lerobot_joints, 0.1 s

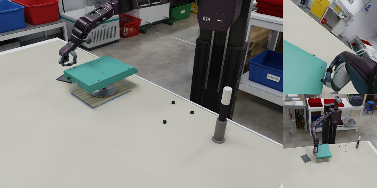R joints 60 69 -71 63 65 -44 33, 532 -540 140, 0 0 -100, 87 -50 0, 5, tips 15 27 90, 15 51 91, 5 37 57, -8 34 51, -18 34 46. Torso joints 694. Base. Camera 1391 361 705, -74 -43 -51, -51 86 1
{"j1.pos": 59.7, "j2.pos": 68.8, "j3.pos": -71.3, "j4.pos": 62.9, "j5.pos": 64.8, "j6.pos": -43.6, "j7.pos": 33.5, "grip.pos": 6, "thumb_x.pos": 14.7, "thumb_y.pos": 27.0, "thumb_z.pos": 90.4, "index_x.pos": 15.0, "index_y.pos": 51.5, "index_z.pos": 90.8, "middle_x.pos": 5.1, "middle_y.pos": 37.3, "middle_z.pos": 57.1, "ring_x.pos": -8.1, "ring_y.pos": 34.3, "ring_z.pos": 51.0, "little_x.pos": -17.8, "little_y.pos": 33.7, "little_z.pos": 46.2, "t1.pos": 693.8, "forward.pos": 0.0, "left.pos": 0.0, "turn_left.pos": 0.0}

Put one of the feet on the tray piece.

{"j1.pos": 61.0, "j2.pos": 67.3, "j3.pos": -73.1, "j4.pos": 62.1, "j5.pos": 64.0, "j6.pos": -43.5, "j7.pos": 35.0, "grip.pos": 1, "thumb_x.pos": 15.3, "thumb_y.pos": 29.7, "thumb_z.pos": 89.4, "index_x.pos": 15.1, "index_y.pos": 49.3, "index_z.pos": 90.2, "middle_x.pos": 5.0, "middle_y.pos": 37.3, "middle_z.pos": 56.9, "ring_x.pos": -8.2, "ring_y.pos": 34.8, "ring_z.pos": 50.5, "little_x.pos": -17.4, "little_y.pos": 33.7, "little_z.pos": 45.8, "t1.pos": 693.4, "forward.pos": -0.1, "left.pos": 0.0, "turn_left.pos": 0.0}
